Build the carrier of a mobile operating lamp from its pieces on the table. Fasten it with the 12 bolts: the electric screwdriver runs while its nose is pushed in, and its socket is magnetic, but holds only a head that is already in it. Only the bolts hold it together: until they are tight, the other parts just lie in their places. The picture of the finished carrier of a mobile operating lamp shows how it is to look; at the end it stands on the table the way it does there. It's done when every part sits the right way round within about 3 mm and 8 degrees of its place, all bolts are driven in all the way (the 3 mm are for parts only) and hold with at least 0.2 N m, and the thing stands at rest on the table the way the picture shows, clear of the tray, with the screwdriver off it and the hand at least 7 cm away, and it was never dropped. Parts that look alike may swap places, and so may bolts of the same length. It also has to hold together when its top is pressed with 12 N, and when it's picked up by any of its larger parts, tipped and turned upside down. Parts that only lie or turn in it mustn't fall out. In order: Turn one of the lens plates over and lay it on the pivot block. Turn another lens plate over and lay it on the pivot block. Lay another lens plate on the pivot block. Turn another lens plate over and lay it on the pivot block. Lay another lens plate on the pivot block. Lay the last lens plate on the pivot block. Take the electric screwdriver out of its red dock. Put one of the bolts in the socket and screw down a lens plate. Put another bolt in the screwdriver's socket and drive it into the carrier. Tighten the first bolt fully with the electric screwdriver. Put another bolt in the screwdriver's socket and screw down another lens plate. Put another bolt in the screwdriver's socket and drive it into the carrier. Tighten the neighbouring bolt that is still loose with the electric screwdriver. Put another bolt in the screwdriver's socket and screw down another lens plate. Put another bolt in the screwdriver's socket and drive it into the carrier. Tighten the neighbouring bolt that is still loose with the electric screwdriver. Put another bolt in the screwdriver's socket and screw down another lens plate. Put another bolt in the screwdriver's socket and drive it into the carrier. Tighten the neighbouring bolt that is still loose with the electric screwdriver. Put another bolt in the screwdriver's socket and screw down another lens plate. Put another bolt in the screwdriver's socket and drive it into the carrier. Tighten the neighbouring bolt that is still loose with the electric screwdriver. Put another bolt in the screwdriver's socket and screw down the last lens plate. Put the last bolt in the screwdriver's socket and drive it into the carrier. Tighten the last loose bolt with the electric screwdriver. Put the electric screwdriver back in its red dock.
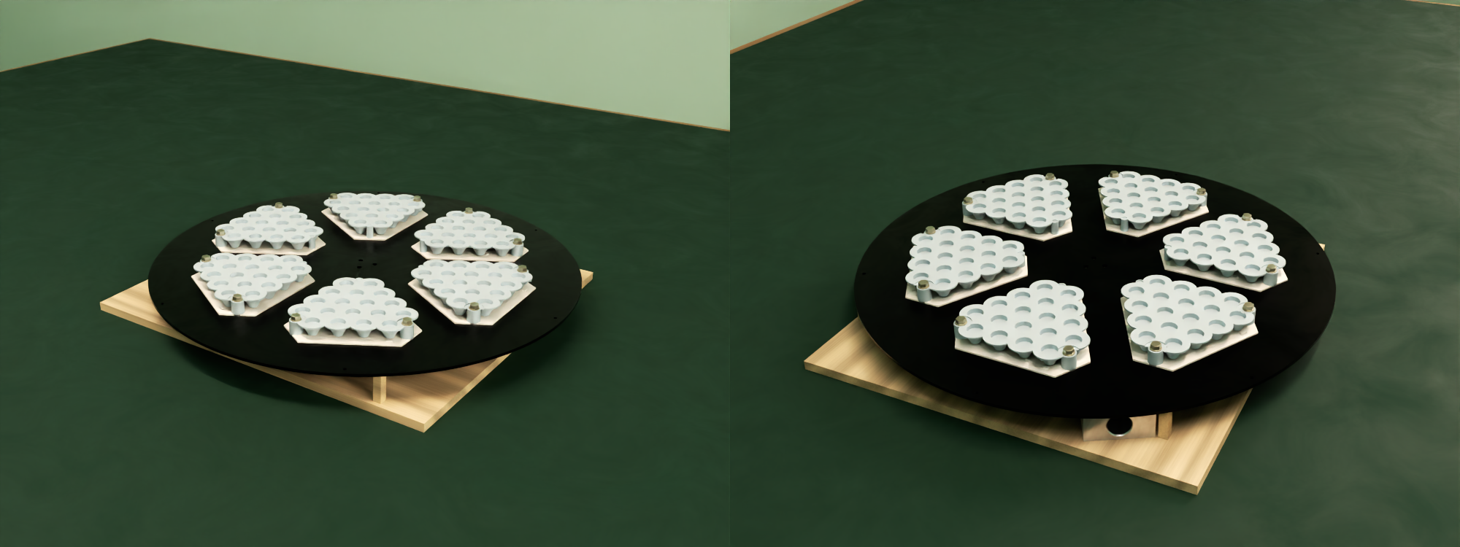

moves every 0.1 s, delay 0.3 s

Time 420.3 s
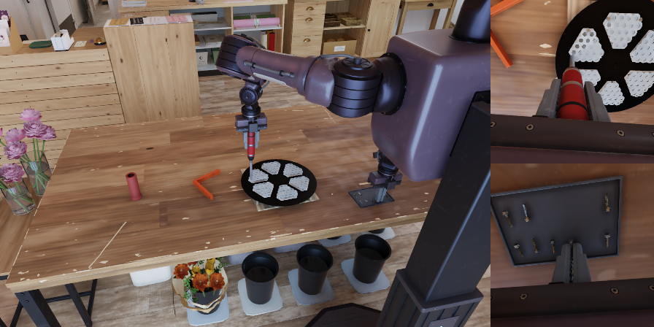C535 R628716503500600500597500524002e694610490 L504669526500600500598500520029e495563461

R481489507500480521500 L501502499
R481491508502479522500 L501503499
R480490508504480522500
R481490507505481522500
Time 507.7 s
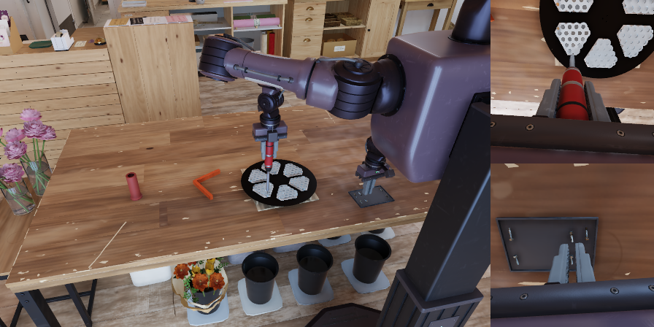C535 R615708504499600500407499464008e684630471 L520665502500600500598500520029e487559447

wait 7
R501502499500499500500 L501499500
R500510499500497500500 L501500501
R500515499500496500500 L501500501
R501513499501497500500 L502501500
R501510499 L502501499
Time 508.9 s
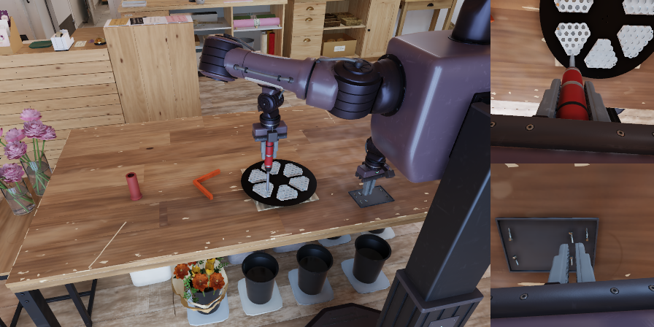C535 R615709504500600500407500463008e684630471 L520665503500600500598500520029e487559447

R502507499 L502501499
R502504500 L502500499501500500500
R501503500 L501500500
R501503499 L501500500
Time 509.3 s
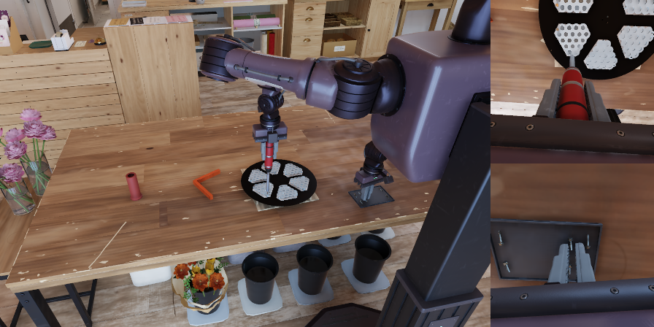C535 R615715503500600500409500460008e684630471 L520666503500600499598500520029e487560448

R501502499
R501501499
hold
hold
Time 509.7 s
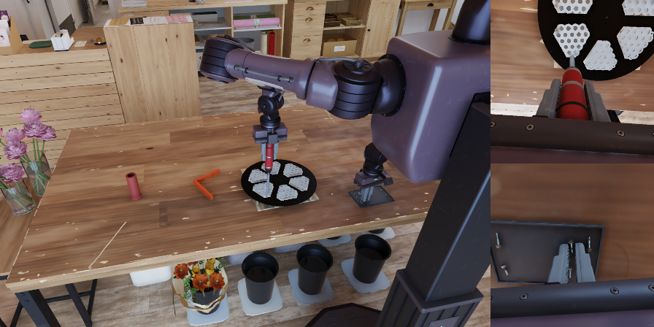C535 R615716504500600501409500460008e684630471 L520667503500600500598500520029e487560448

R501499499500500500492
hold
hold
hold
hold
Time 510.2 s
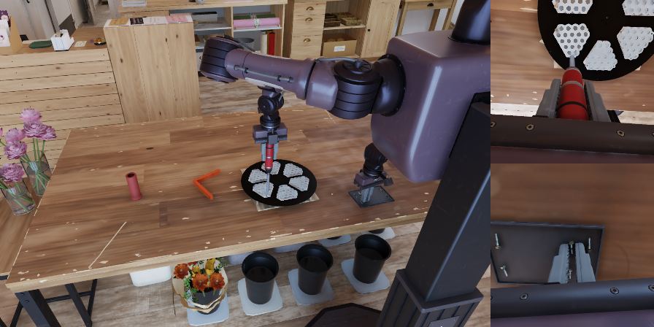C535 R615717503500600501409500460008e684630471 L520667503500600500598500520029e487560448

hold
hold
hold
hold
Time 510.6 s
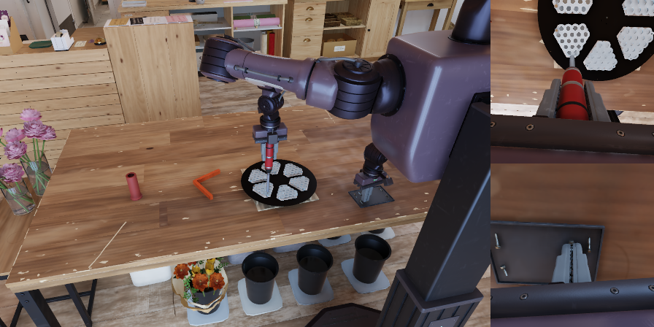C535 R615717503500600501409500460002e684630471 L520667503500600500598500520029e487560448

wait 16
L501499499
L501500498
L500500497
L500500497
L501500498
L501500498
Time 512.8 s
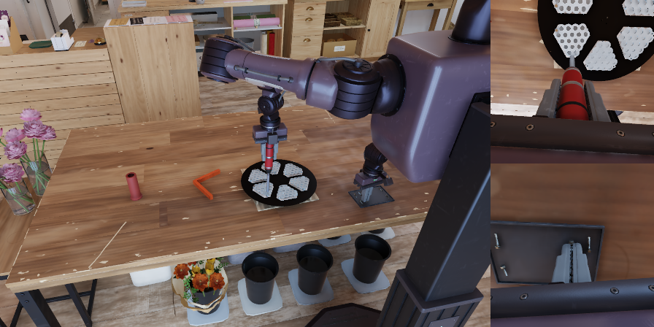C535 R615717503500600501409500460002e684630471 L520667503500600500598500520029e487560448

R501500500 L501501498e500506501
L501501499
L501500499
L501499499
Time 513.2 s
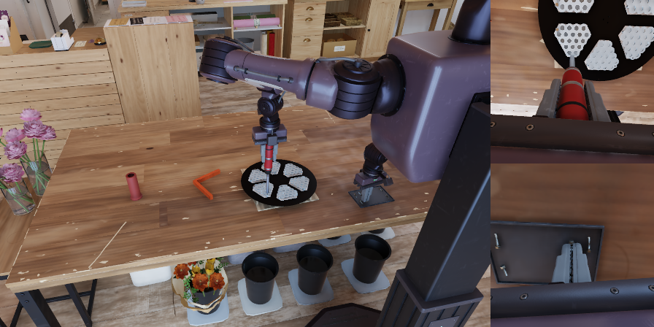C535 R615717503500600501409500460002e684630471 L520668503500600500598500520029e487561447

L502499499
hold
hold
L501499499
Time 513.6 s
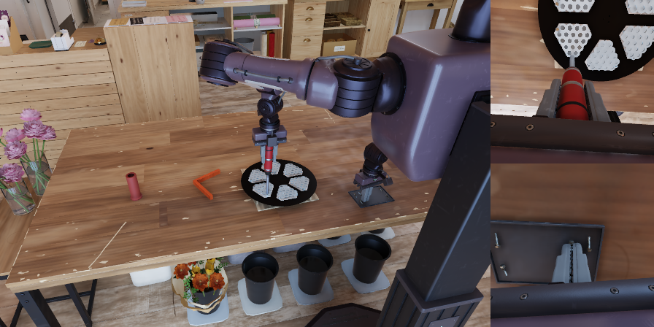C535 R615717504500600501409500460002e683629471 L519669502500600500598500520029e487562447

hold
hold
hold
hold
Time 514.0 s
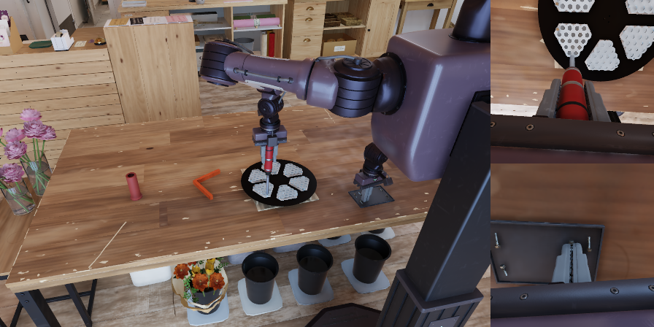C535 R615717504500600501409500460002e683629471 L520669502500600500598500520029e487562447

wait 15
R501496499500499500500
R501487499500498501500 L501500499
R500480500500493503500 L501501500
R498480502499482506500 L502503499
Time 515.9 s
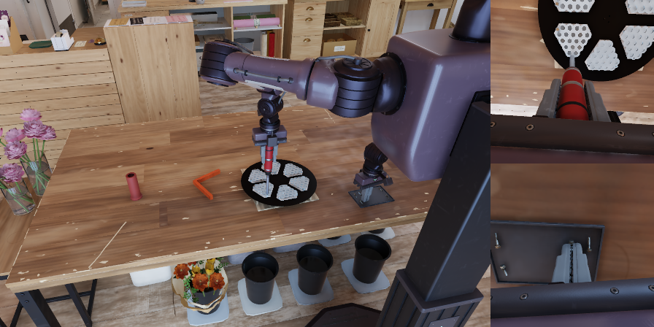C535 R615717504500600500409500460002e683629471 L519669502500600500598500520029e487562447

R494483504499472509500 L502504499
R493490504501466511500
R493494504503465512500
R493494504504465512500 L500502499
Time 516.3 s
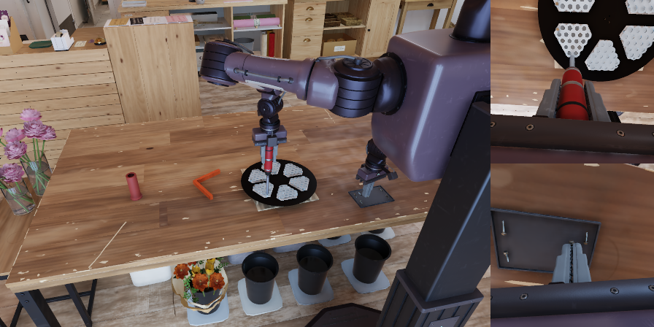C535 R615710504495600500415496447002e686628472 L520669502500600500598500520029e487562448

R493493505505465513500
R493494505507466513500
R493495504509466513500 L501502499
R493495504510467514500
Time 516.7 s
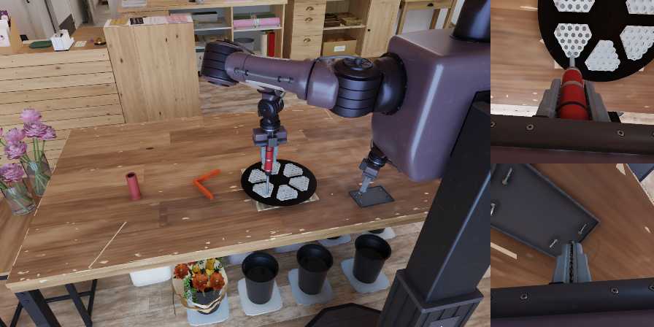C535 R611706506479598496456487411002e692623476 L520670502500600500598500520029e487562448

R494494504511467514500
R494494504513468514500 L501502499
R494494504514469515500
R494494504516469515500 L500503499
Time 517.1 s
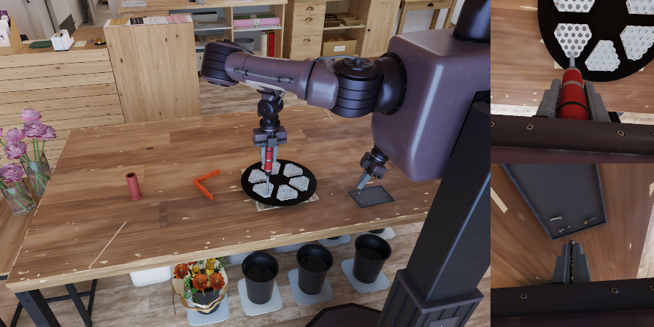C535 R608704508462592493509496401002e697619479 L520670502500600500598500520029e487562448

R494494504517470515500
R494494503518471515500
R494494504520472516500 L501503499
R493494504521473516500
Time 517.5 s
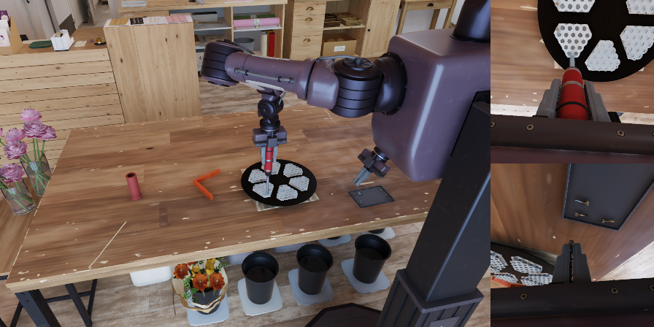C535 R605701510447584489553523419002e700616480 L520670502500600500598500520029e487562448

R493494504522474516500
R494493504523475516500
R494493504523477517500
R495493504525478517500 L501502498
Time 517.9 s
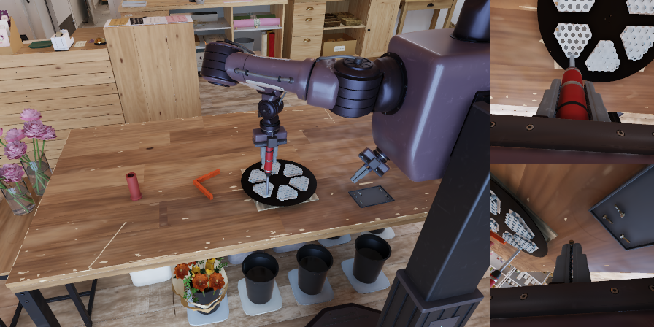C535 R601699512433573486571557459002e702613482 L520670502500600500598500520029e487563448

R495493504526479517500
R495493504527480517500 L500503499
R494493504528481517500
R493494504528483517500 L501502499
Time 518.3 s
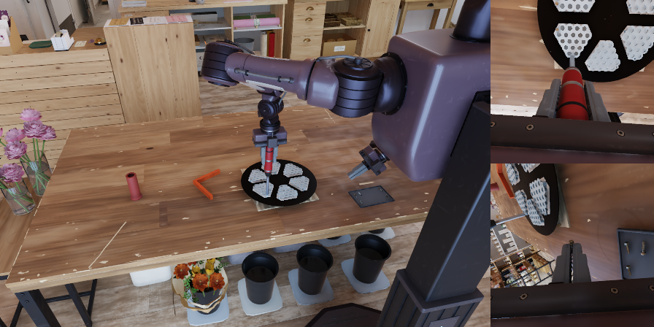C535 R599696514421560484559580510002e702612484 L520670502500600500598500520029e487563448

R493493504529485517500 L501502499
R494492504530486518500
R495492503530487518500
R495492504531489518500 L501503499
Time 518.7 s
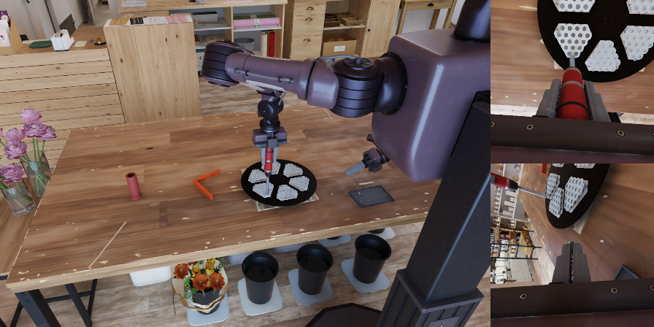C535 R596693516412545482527577558002e699611486 L520671502500600500598500520029e487563448

R495492504531491517500
R495493503528492516500
R496494503524494514500
R497496502519496511500
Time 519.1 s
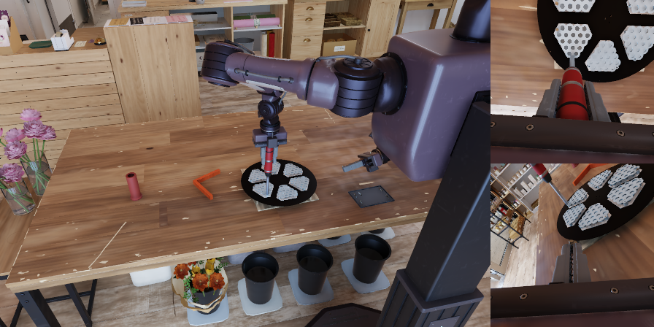C535 R593690519406528481495544590002e695612488 L520671502500600500598500520029e487563448

R499497501513498507500
R499498500 L500502499
R500499499501500501500
L500503500
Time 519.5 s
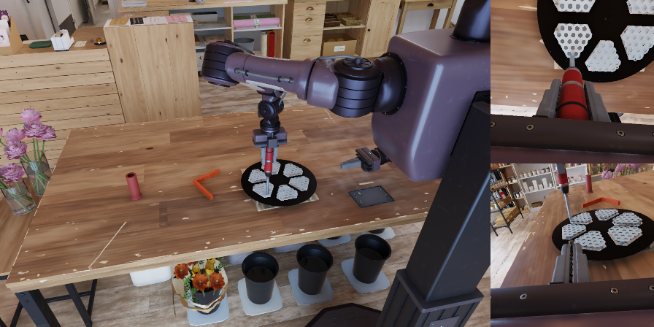C535 R591687520403516480481509598002e691614489 L520671502500600500598500520029e487563448

hold
hold
L500503499
hold
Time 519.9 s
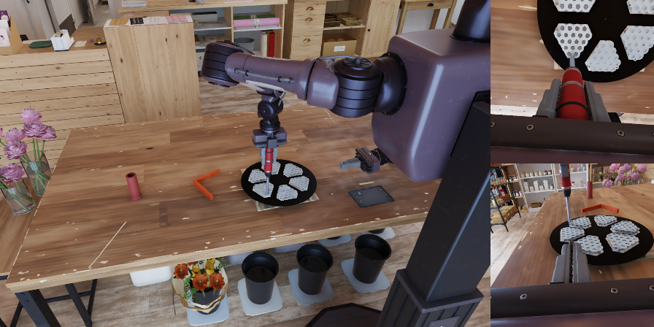C535 R591687520403513480480500598002e690614488 L519671503500600500598500520029e487563448

hold
hold
hold
L500503498
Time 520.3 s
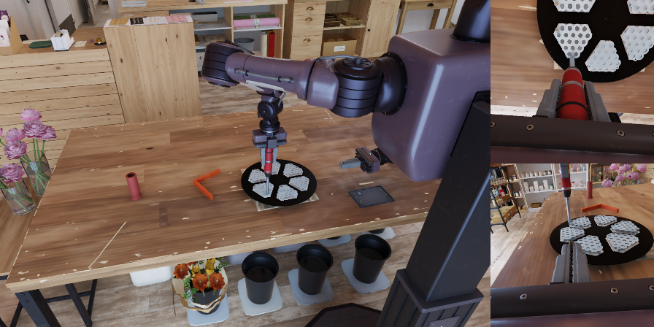C535 R591687520403513480480500598002e690614488 L519671503500600500598500520029e487563448

hold
hold
hold
hold
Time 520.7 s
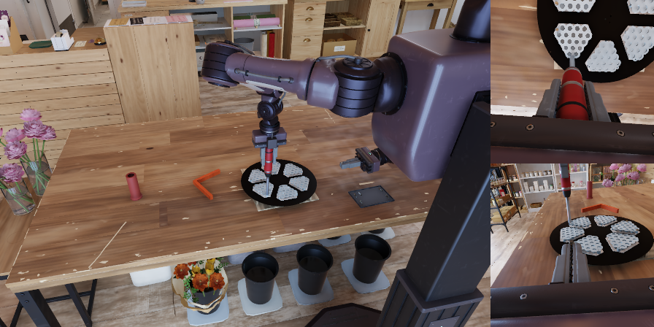C535 R591687520403513480480500598002e690614488 L519671502500600500598500521029e487563448

hold
hold
hold
hold
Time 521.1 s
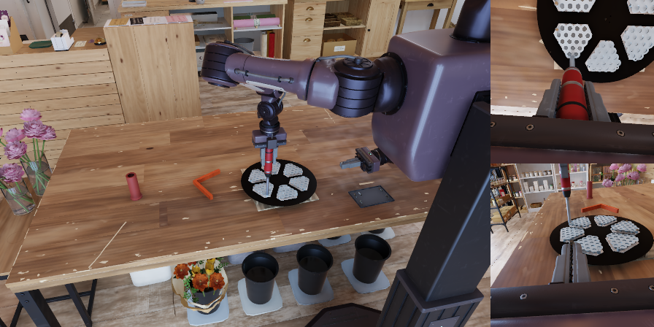C535 R591687520403513480480500598002e690614488 L519671502500600500598500520029e487563448

hold
hold
hold
hold
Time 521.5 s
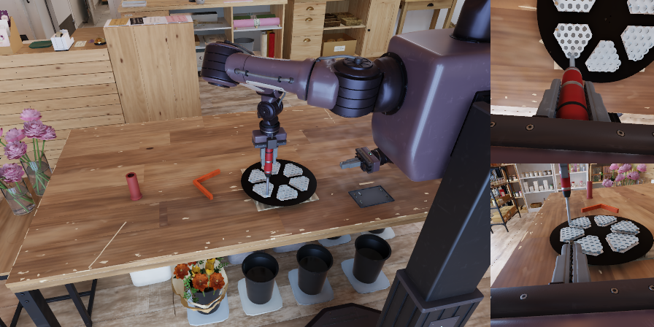C535 R591687520403513480480500598002e690614488 L519671502500600500598500520029e487563448

hold
hold
hold
L500500499500498500500
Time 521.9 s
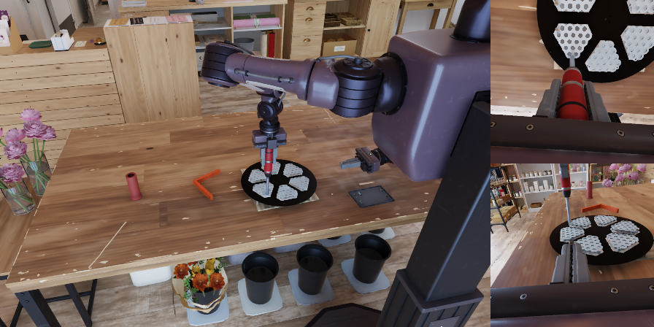C535 R591687520403513480480500598002e690614488 L519671502500600500598500520029e487563448

L500496499500495500500
L501496499500496500500
L502497499
R501499499 L502495499
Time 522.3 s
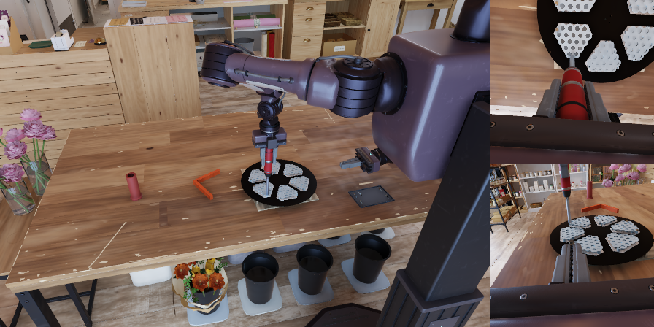C535 R591687520403513480480500598002e690614488 L519671502500600500598500521029e487563448

L502494499
L501493499
L501494499
hold
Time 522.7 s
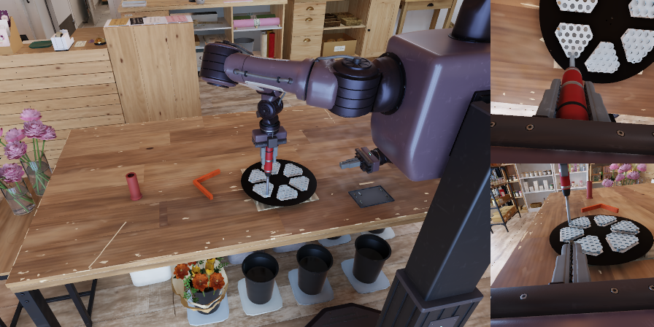C535 R591687520403513480480500598002e690614488 L519671502500600500597500525029e487563447

hold
hold
hold
hold
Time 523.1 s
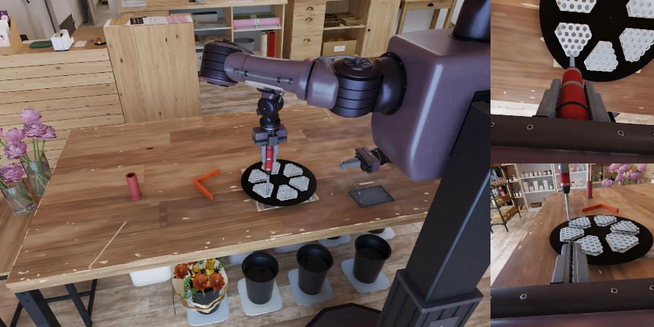C535 R591687520403513480480500598002e690614488 L520668502500600500597500525029e487562447

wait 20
L500493500
L498486501
L492485508
L483489518500502500500
L478494523500503500500
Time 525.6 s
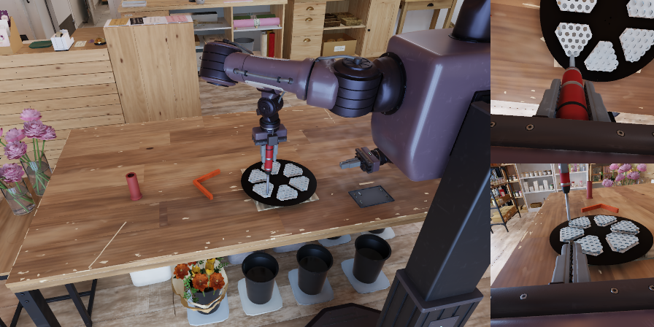C535 R591687520403513480480500598002e690614488 L519668503500600500597500525029e487562447

L478498522500503500500
L484502516
L491505508501501501500
L496505503
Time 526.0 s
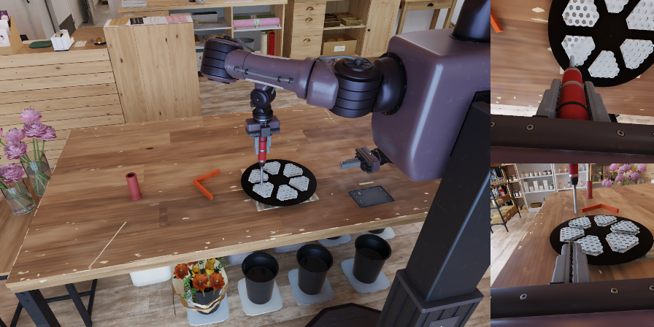C535 R591687520403513480480500598002e690614488 L513663510500600500597500523029e488560448

L499501500
hold
hold
hold
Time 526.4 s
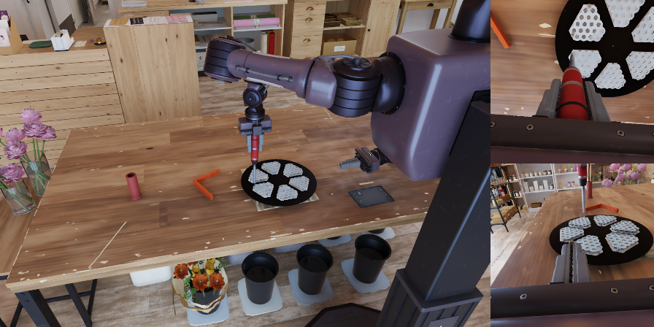C535 R591687520403513480480500598002e690614488 L507666515500600500598500520029e489561451

hold
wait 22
L501500498
L501503497
L501505497
